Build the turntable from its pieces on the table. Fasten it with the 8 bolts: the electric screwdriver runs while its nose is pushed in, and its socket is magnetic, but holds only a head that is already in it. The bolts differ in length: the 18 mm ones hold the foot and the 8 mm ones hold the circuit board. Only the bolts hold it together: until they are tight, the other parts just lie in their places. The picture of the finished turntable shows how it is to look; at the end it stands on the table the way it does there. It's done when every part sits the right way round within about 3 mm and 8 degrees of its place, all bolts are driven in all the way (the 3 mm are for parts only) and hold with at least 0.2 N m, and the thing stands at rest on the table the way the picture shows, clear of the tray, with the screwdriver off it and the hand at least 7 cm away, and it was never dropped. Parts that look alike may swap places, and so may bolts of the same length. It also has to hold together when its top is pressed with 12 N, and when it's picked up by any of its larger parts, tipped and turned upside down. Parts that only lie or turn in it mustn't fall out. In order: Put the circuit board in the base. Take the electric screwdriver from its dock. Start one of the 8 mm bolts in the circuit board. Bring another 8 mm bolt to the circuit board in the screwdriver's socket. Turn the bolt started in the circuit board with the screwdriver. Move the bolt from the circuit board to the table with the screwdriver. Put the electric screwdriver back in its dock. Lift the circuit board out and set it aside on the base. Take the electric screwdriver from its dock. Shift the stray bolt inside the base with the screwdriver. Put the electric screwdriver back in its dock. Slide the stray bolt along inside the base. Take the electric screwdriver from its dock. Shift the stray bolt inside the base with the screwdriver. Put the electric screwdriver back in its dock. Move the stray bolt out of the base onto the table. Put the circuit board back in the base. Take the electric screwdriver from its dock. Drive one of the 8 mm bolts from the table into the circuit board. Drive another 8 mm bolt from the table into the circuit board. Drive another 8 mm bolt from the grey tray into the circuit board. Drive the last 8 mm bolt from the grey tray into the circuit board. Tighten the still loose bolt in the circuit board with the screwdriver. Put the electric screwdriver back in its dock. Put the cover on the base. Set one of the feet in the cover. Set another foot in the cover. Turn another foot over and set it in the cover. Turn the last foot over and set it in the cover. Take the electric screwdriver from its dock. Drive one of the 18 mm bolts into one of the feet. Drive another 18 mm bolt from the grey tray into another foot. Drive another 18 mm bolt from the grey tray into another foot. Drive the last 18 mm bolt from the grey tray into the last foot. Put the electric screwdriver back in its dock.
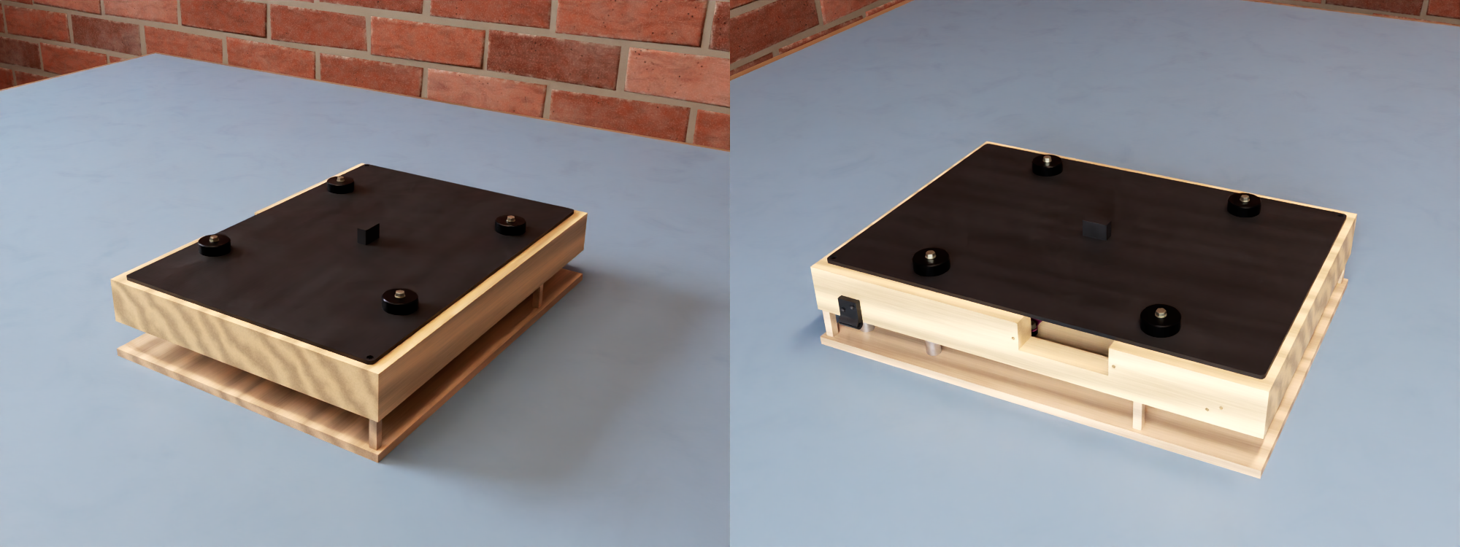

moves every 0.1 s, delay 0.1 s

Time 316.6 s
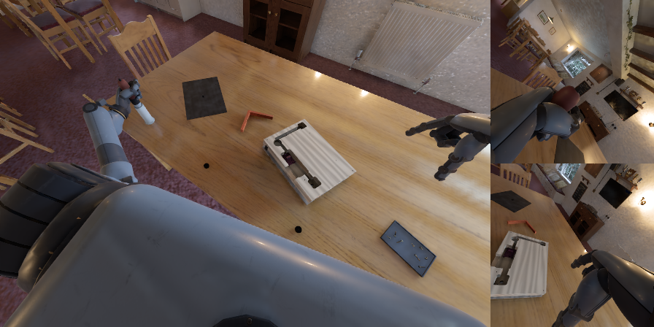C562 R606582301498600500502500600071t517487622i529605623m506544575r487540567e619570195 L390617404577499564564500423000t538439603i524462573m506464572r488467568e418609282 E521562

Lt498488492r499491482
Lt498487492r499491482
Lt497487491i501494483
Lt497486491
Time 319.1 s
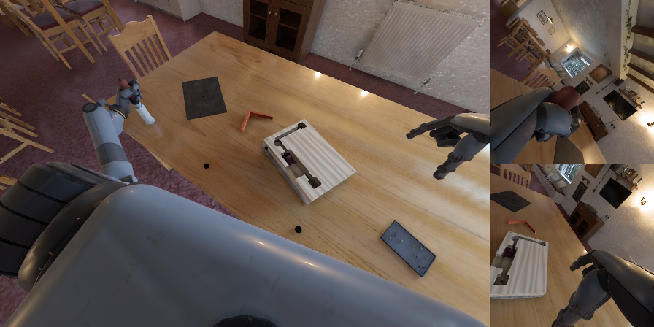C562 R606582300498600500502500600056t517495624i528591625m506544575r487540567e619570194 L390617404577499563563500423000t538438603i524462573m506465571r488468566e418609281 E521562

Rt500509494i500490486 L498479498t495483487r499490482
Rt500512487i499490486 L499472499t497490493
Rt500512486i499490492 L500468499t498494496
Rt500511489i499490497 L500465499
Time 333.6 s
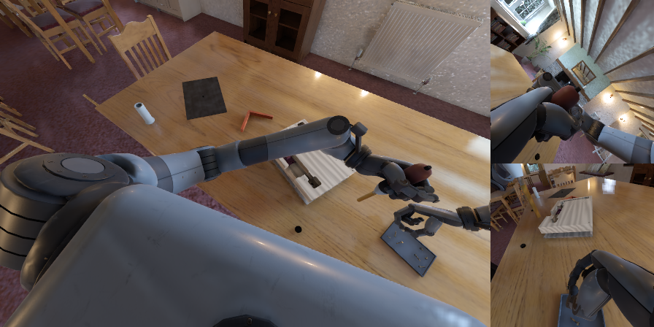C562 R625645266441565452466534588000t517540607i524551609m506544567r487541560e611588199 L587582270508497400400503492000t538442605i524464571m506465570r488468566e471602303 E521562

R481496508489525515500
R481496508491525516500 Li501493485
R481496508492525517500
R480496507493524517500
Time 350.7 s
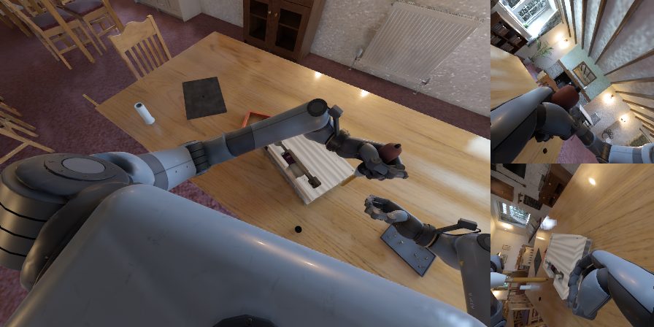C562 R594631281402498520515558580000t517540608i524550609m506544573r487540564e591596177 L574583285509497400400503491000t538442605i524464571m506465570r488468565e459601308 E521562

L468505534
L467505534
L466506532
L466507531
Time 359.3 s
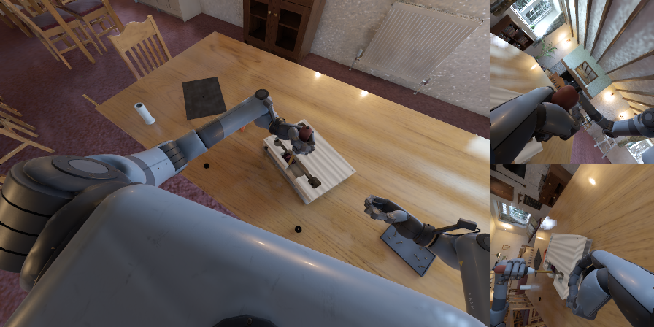C562 R594631281402498520515558580000t517540608i524550609m506544573r487540564e591596177 L545606313508497400400501492000t538442605i524464571m506465570r488468565e445603306 E521562

L500501500
hold
L499501500
hold
L500501499m500490487
hold
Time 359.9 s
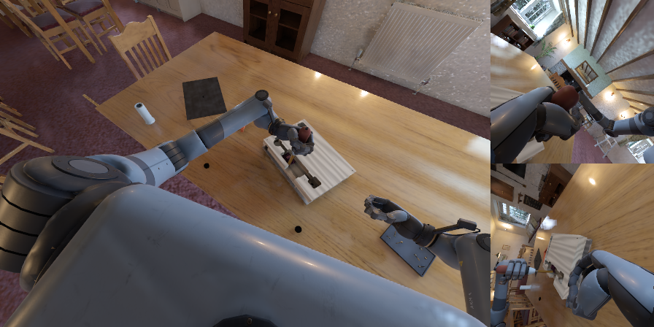C562 R594631281402498520515558580000t517540608i524550609m506544573r487540564e591596178 L545606313508498400400502492000t538442605i524464571m506465570r488468566e445603307 E521562

hold
L500501501
hold
L499501501
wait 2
L499500500
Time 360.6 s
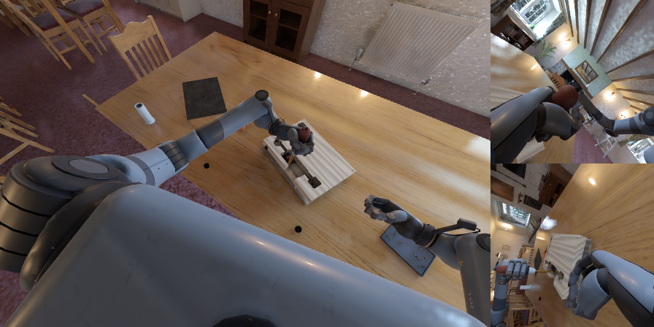C562 R594631281402498520515558580000t517540608i524550609m506544573r487540564e591596178 L545606313508498400400502492000t538442605i524464571m506465570r488468566e445603307 E521562

L500500499
hold
L501499500
L501499500
hold
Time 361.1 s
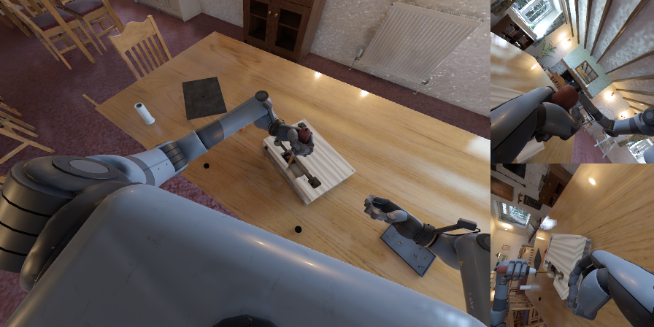C562 R594631281402498520515558580000t517540608i524550609m506544573r487540564e591596177 L545607312508497400400501492000t538442605i524464571m506465570r488468565e445603306 E521562

hold
L499500499
hold
L499500500
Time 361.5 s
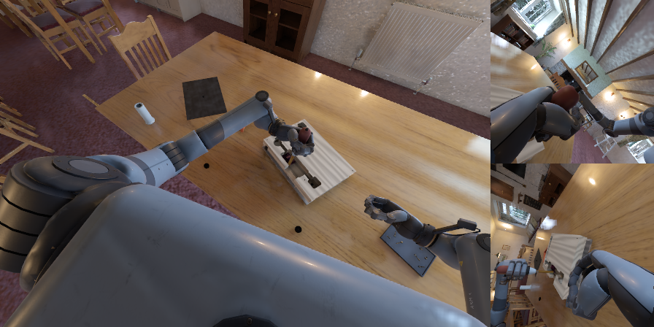C562 R594631281402498520515558580000t517540608i524550609m506544573r487540564e591596177 L545607312508497400400501492000t538442605i524464571m506465570r488468565e445603306 E521562

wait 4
L500500499
L500501499
L500502498
L500503498
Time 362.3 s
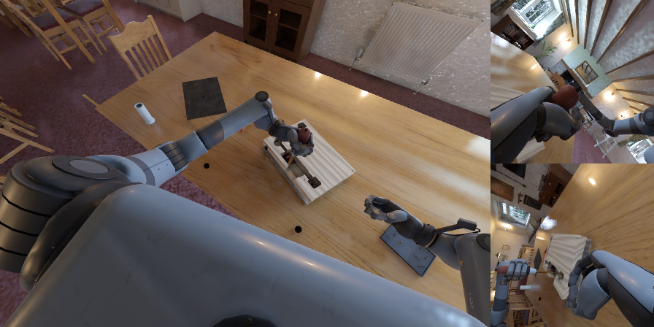C562 R594631281402498520515558580000t517540608i524550609m506544573r487540564e591596178 L545607312508497400400501492000t538442605i524464571m506465570r488468565e445603306 E521562

L500504499
hold
hold
L500502500
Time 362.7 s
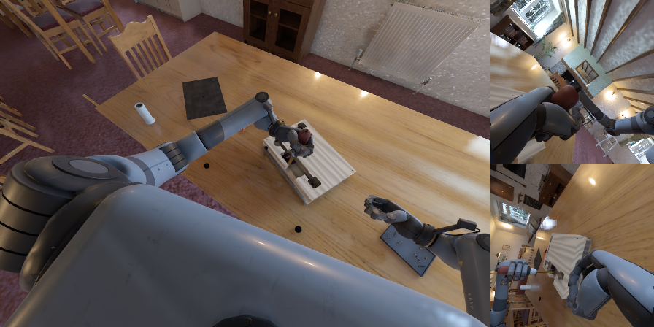C562 R594631281402498520515558580000t517540608i524550609m506544573r487540564e591596178 L545608312508498400400501492000t538442605i524464571m506465570r488468565e445603306 E521562

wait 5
L500503500
L500504500
L500504500
L500504500
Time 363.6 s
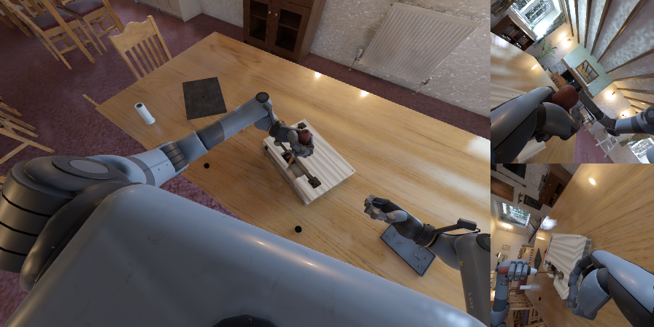C562 R594631281402498520515558580000t517540608i524550609m506544573r487540564e591596178 L545608312508499400400502492000t538442605i524464571m506465570r488468565e445603306 E521562

L499504501
L498503500
hold
L499504500
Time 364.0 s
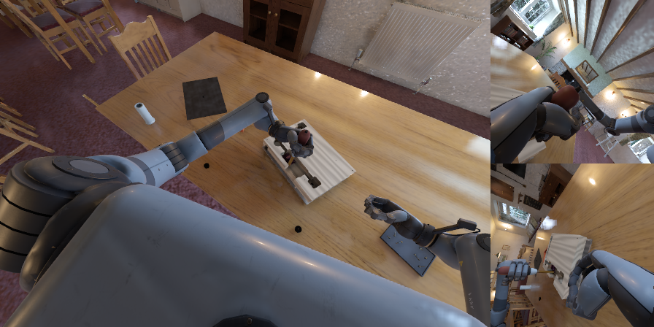C562 R594631281402498520515558580000t517540608i524550609m506544573r487540564e591596178 L545608312508499400400502492000t538442605i524464571m506465570r488468565e445603306 E521562

L500504500
L500503500
hold
L500503501i501492485
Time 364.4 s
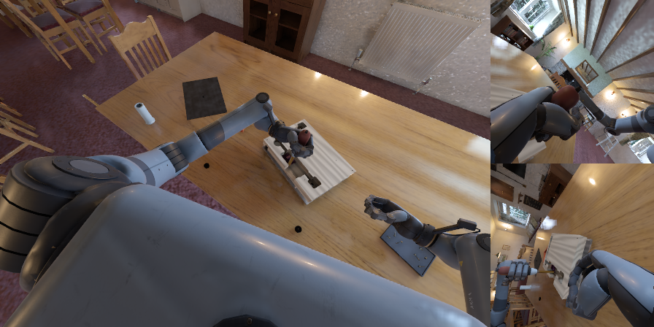C562 R594631281402498520515558580000t517540608i524550609m506544573r487540564e591596178 L545608312508499400400502492000t538442605i524464571m506465570r488468565e445603306 E521562

hold
hold
hold
hold
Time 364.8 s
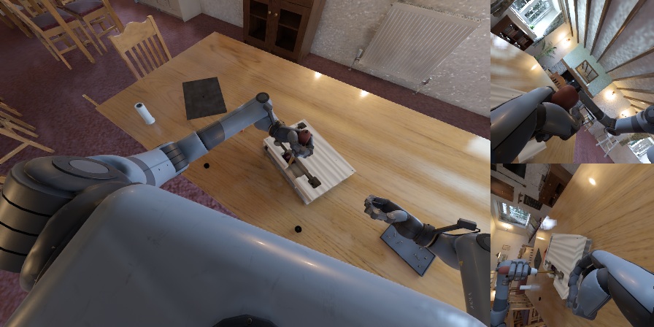C562 R594631281402498520515558580000t517540608i524550609m506544573r487540564e591596178 L545608312508499400400502492000t538442605i524464571m506465570r488468565e445603306 E521562

hold
hold
hold
hold
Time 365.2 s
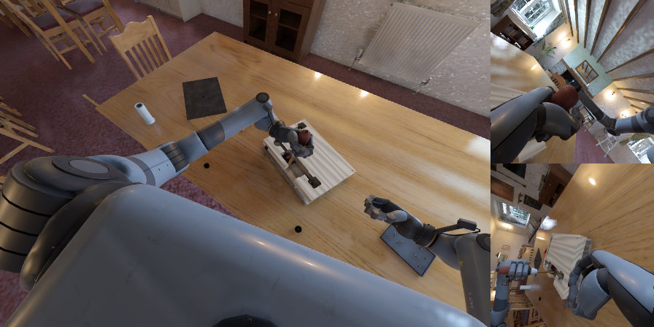C562 R594631281402498520515558580000t517540608i524550609m506544573r487540564e591596178 L545608312508499400400502492000t538442605i524464571m506465570r488468565e445603306 E521562

hold
hold
hold
hold
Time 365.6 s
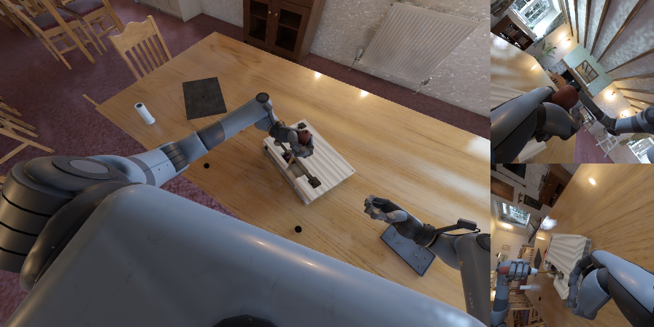C562 R594631281402498520515558580000t517540608i524550609m506544573r487540564e591596178 L545608312508499400400502492000t538442605i524464571m506465570r488468565e445603306 E521562

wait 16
Lm500489488
hold
hold
hold
hold
hold
hold
hold
hold
hold
hold
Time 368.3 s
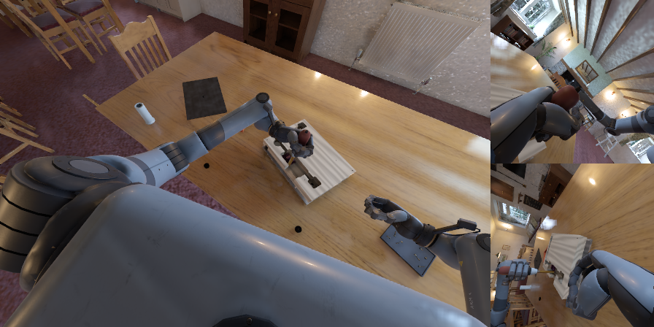C562 R594631281402498520515558580000t517540608i524550609m506544573r487540564e591596178 L545608312508499400400502492000t538442605i524464571m506465570r488468565e445603306 E521562

hold
Lm500490487
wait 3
L499502501i501492486
Rt500497500i500503500m500500501r500500501 L499500501
Rt500495500i501507500m500500502r500500502 L499498502
Rt500494500i501508501m500500502 L499495502
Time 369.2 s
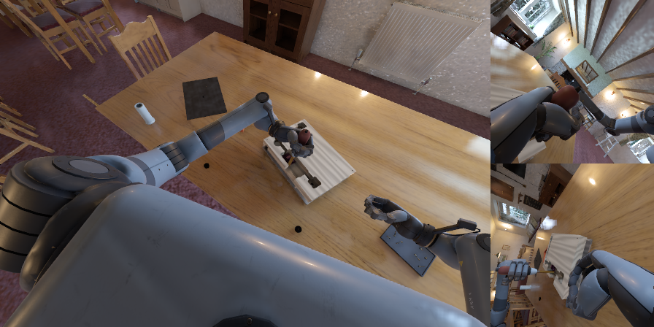C562 R594631281402498520515558580000t517538608i524553608m506544573r487540565e591596178 L545608312508498400400502492000t538441605i524464571m506465570r488468565e445603306 E521562

L500489502
L500480502
R503500497500501498500i500501500 L500474502
R509501494499502494500 L500468501e495492509
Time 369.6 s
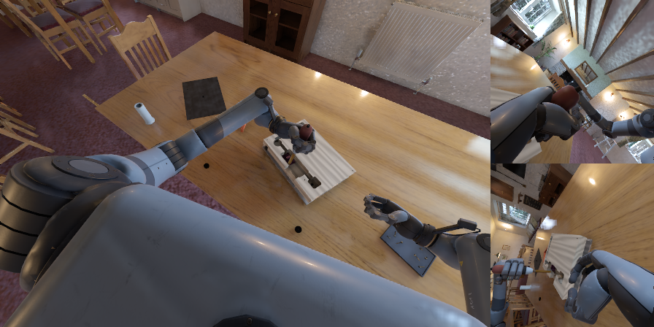C562 R595631281402499521517558580000t517534608i525559609m506544575r487540566e591595177 L545600313508497400400502492000t538441605i524464571m506465570r488468565e444602307 E521562

R518503488499502488500 L500465500
R527505482498504482500 L499465499
R534508478497505477500 L498471499
R538510476496505474500 L498478499
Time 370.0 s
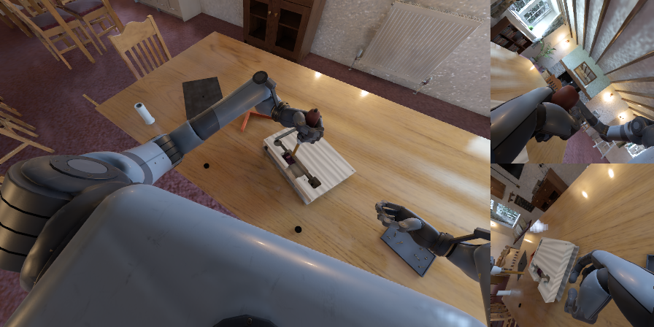C562 R606635274407525526535554576001t517534608i525559609m506544575r487540566e591590171 L545586313508497400400501492000t538441605i524464571m506465570r488468565e442599310 E521562

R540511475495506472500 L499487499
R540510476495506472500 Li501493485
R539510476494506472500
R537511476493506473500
